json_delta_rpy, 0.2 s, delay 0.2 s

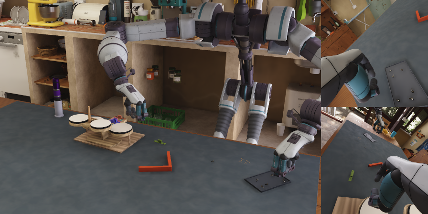R 687 -296 881, 1 0 -100, 37 93 1, 11, tips 24 36 133, 26 80 136, 9 55 93. L 781 362 831, 0 0 -100, -91 42 0, 0, tips 24 -44 134, 27 -72 136, 9 -54 93. Base. Camera 2017 472 1547, -84 -41 -37, -44 90 0

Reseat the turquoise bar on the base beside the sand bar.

{"right": {"position": {"x": -2.8, "y": -42.1, "z": 0.1}, "rotation": {"roll": 0.1, "pitch": -0.1, "yaw": 5.6}}}
